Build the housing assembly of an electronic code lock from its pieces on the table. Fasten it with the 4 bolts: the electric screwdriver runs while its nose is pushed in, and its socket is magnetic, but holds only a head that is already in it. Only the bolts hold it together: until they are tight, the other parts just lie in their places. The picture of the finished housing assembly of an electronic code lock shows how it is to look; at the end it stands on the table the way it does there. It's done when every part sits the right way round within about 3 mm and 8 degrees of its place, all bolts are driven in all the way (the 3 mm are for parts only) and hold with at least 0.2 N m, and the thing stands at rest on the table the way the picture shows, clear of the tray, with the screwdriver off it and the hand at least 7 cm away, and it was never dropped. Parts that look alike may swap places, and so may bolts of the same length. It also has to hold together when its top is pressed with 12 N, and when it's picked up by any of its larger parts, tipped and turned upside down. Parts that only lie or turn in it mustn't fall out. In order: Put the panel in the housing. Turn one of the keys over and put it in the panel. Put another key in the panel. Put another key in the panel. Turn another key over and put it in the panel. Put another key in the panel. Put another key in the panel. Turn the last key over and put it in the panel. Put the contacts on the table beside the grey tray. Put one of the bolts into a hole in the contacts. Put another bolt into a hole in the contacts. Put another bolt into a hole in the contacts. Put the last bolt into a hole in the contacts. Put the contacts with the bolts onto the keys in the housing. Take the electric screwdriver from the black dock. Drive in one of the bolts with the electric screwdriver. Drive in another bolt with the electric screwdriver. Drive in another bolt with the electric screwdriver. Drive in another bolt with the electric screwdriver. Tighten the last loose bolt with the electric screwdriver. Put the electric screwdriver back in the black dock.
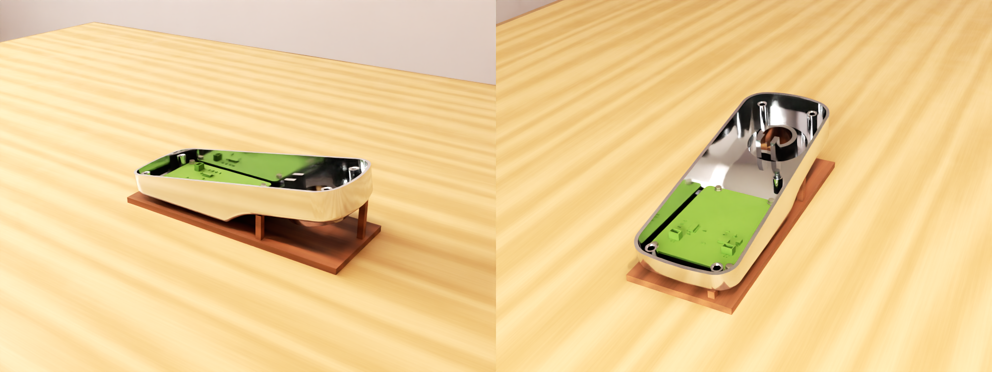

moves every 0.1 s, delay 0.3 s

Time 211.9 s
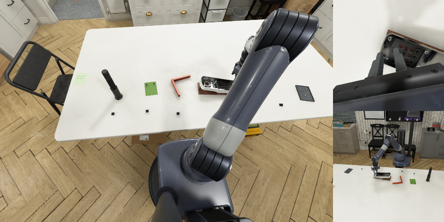C562 R606653377511599490423502437025e566546323

R524498488489458498500
R524499488488458498503
R524499488487459499500
R524499489486460499500
R524500489485459499500
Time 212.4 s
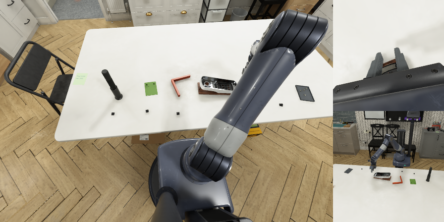C562 R620653371524596488492490401030e569546321

R523500488484460499500
R524499489483461499500
R525498489482461499504
R525498489481462499500
R524498488479462499500
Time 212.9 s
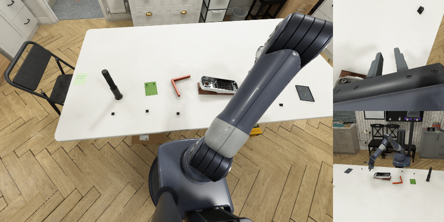C562 R633653365537592486562464430028e573547319

R525499488478462499500
R525499488477463500500
R524498488476464500500
R524498488475464500503
R524498488475465500500
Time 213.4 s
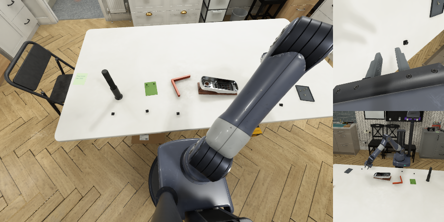C562 R647653358550585484587450505032e577548318

R525499488474466500500
R524500489474468500500
R524501489474469500500
R517506492479476500500
R509514495487486500504
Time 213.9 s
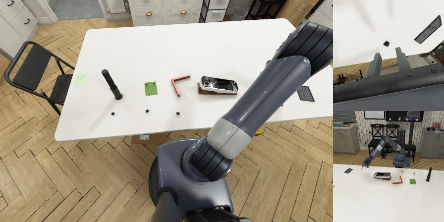C562 R661652352561577483557472577035e581551316

R503513498
R501505499499499499497
hold
R499499499500500500500
hold
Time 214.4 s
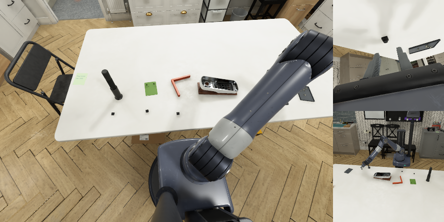C562 R669657349567572482526500597039e586555317

hold
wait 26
R500501500500500500497
R501508500500500500508
R501514499500500500508
R502516498500500500508
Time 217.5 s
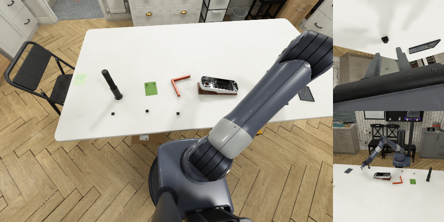C562 R669657348567572482525500597036e586555317

R502514498
R501511498500500500497
R501506499
R500503499500500500497
hold
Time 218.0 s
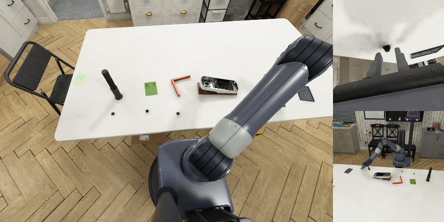C562 R670664348567572482526500597031e589560319

hold
R500499500501500500497
hold
R499499499500500500497
hold
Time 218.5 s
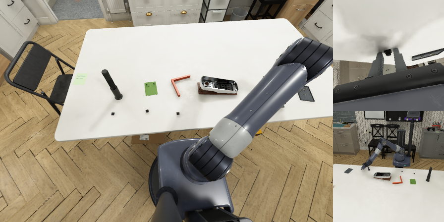C562 R670666348567572482525501597025e590561320

R499499500500500500497
R500499500
R500499499500500500497
hold
hold
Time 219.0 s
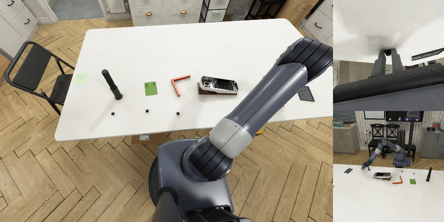C562 R670666348567572482525500597016e590561319

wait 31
R498497500
R494488500501500504500
R488482499502500510500
R476486498503500520500
R464495499505499529500
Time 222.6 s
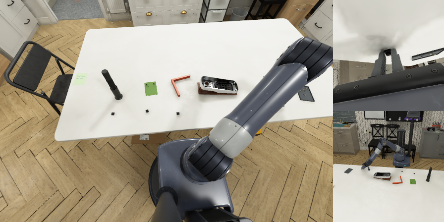C562 R670666348567572482525500597015e589560319

R457498501507499535500
R453499502508499538500
R450500502509498541500
R447500501509498543500
R445500501510498544500
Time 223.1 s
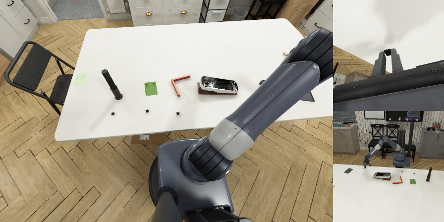C562 R655660348533594489524503597015e587551312

R448500502510498542500
R455504501509499538500
R464508500508499531500
R479511499505500518500
R492512498
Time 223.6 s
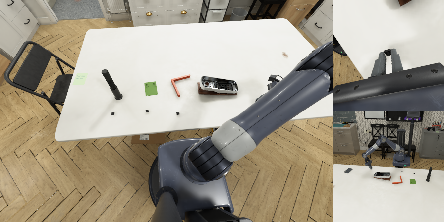C562 R628660349459591506518502598015e596557308

R498507498500500501500
hold
hold
hold
hold
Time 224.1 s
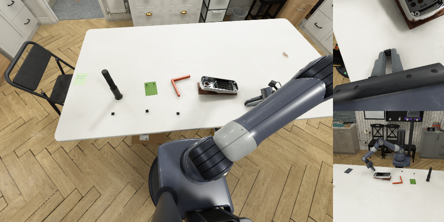C562 R618666349434575512517500599015e602566309

R499500500500500500511
hold
hold
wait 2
R500492500499500497500
R500483500499500493505
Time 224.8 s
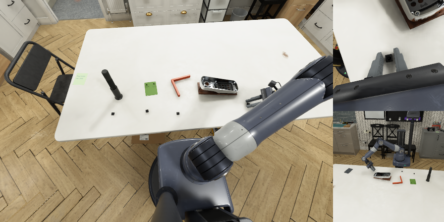C562 R618666349434575512517500599026e602566309

R500483499497499483500
R503489498495499471507
R504493499495499465500
R504495499495500465500
R503497499495500472500
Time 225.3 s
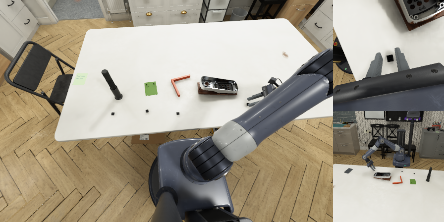C562 R618661349445583509517500599031e596558308

R502498499496500479500
R502499499498500488500
R500499500500499496504
R500500499
R500499500500500500500
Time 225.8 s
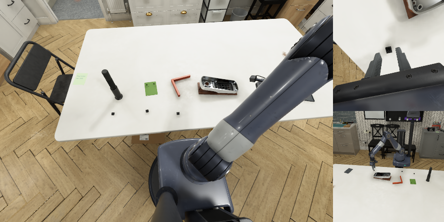C562 R620658348497600500517500599035e578541307

R500499500500501500497
hold
hold
hold
hold
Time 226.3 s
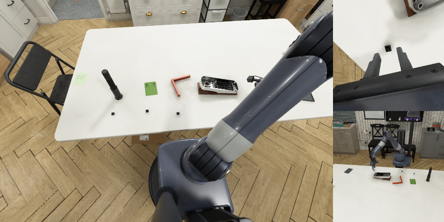C562 R620658348500600500516500599039e576541307

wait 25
R500501499500500500497
R500509499499503500496
R499517499499506500508
R499517499500505500497
R499513499
R500507499
R500502499500500500497
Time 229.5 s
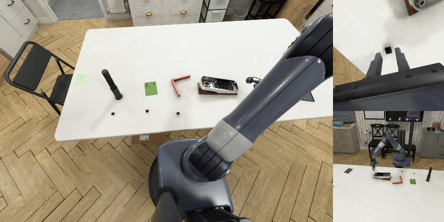C562 R620662348500600499521501598033e578543308

hold
R500499500500500500497
hold
R499499500500500499497
hold
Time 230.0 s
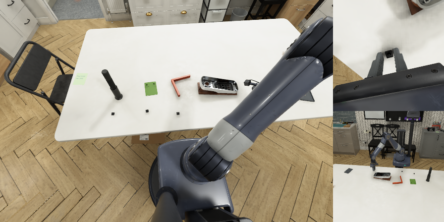C562 R620666348500600500523500597026e580544310

R500500500500500500497
hold
R500499499500500500497
hold
hold
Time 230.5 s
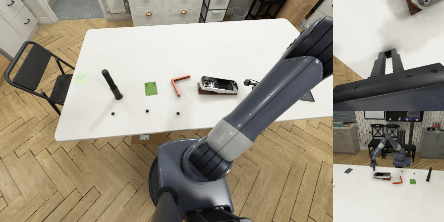C562 R620666348501600499523500597017e579544310

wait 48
R499496500500501500500
R499484501500502500500
R498473502500507500500
R495471504501521500500
R492475506502534500500
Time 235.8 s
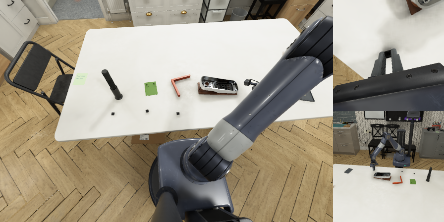C562 R620665348500600499523500597015e579544309

R490486507502542500500
R490495508502545501500
R491499508502545501500
R491499508502545501500
R490499508502545502500
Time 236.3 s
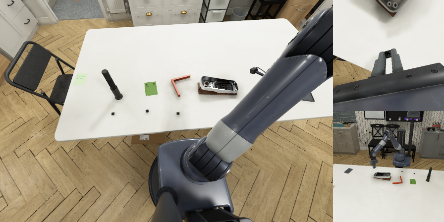C562 R617653351501600502565498576015e573538305

R490499508502546503500
R490499508502545503500
R490498508502544503500
R491498508502544503500
R491499508502545503500
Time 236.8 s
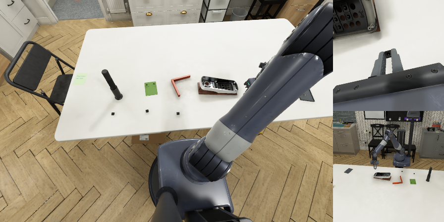C562 R612653355500600506600500501015e571537306

R490499508502545504500
R490498508503545504500
R490498508503545505500
R490499509503545505500
R491499509502545506500
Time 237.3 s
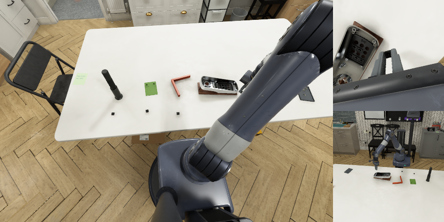C562 R607652360500599510566508425015e568536307

R491499509502545506500
R491499508502544506500
R490498508503544507500
R490498508503545507500
R491499508502544507500
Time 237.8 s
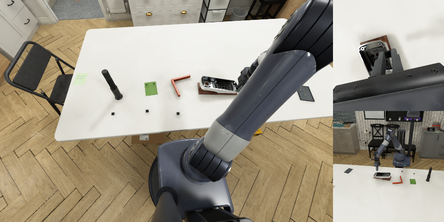C562 R602652365500599515486515402015e565535307

R491499508502544508500
R491499508503544508500
R491499508503543508500
R491501507502538507500
R493510505501526505500
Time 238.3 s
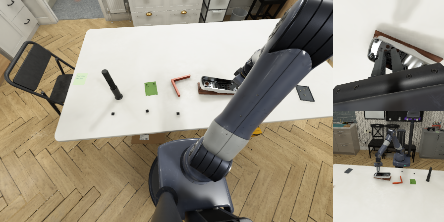C562 R597651370501598519416511447015e563535308

R497515502501514503500
R499510500
hold
R500500499500500500500
hold
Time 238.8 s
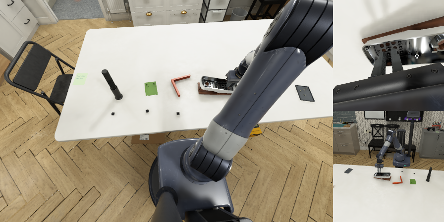C562 R593655373502597522400501502015e562536311

hold
R500499500
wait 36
R500505499502500500500
R500513500504500500500
R500515500504501500500
R500512500503501500500
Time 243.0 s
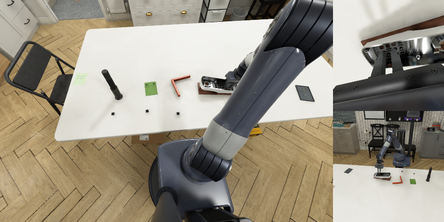C562 R593656373502597522400501503015e562537311

R501507500
R501503500
R500501499
R499501499
hold
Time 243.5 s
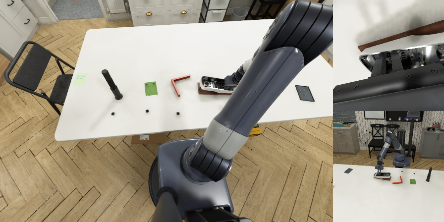C562 R593662373502596528400501504015e565539313

R500500499498499500500
R500500499496499501500
R500500500495500501500
R501500499493500500500
R501499499491500500500
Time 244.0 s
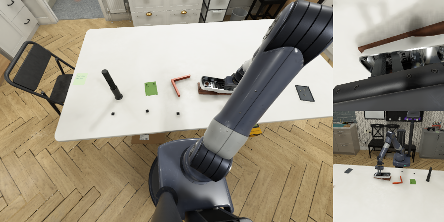C562 R593662373502596526400501504015e565539314

R500499500490500500500
R500500500489500500500
R500500500491500500500
R500500500494500500500
R500500500496500500500
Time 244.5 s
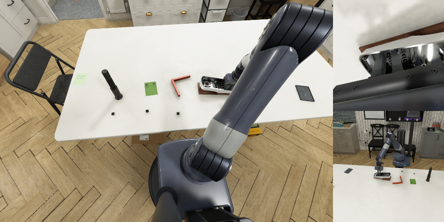C562 R594663373501599512400500503015e565542317

hold
R500500500
hold
hold
hold
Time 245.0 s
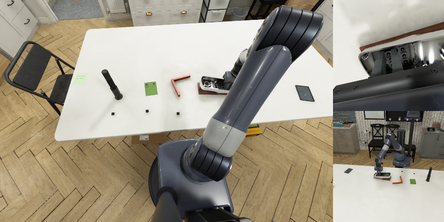C562 R594663373500600501400500503015e565544321

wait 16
R500499500500500500505
hold
hold
R500500499
R500496499
R500488499
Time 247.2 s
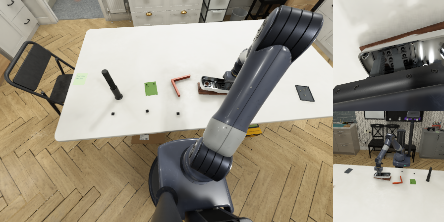C562 R594663374500600501400500503020e565544321

R500480499
R500477499
R500482499
R500490500
hold
hold
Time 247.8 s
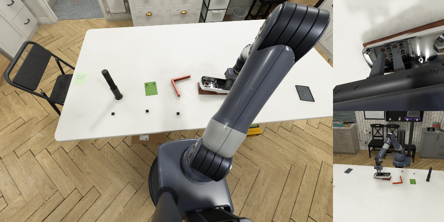C562 R594656373500600501400500503020e563541318

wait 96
R500499499
R497491498501499500500
R492482496501496500506
R479483489500488500500
R465490481499479500500
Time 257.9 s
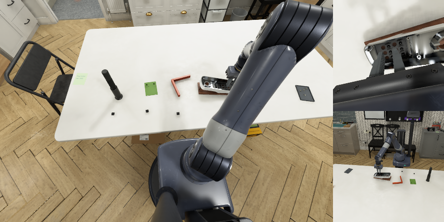C562 R594653373500600501400500503020e562540317

R457496477500474500500
R455498477500472500500
R457499477499473500500
R456498476499473501500
R456498476500473501506
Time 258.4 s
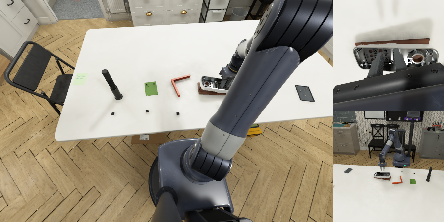C562 R580647366500600502403501475026e554532308

R456498476500473501504
R456499476500473501500
R457500477499473501500
R456501476499473500500
R456501477500473501504
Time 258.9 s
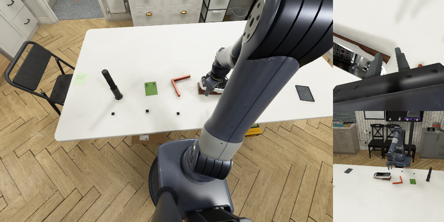C562 R556647354500600502429501430031e542526298

R456501477500473501500
R457501477499473501500
R462509479499476501500
R467519483500480501500
R479525490500487501500
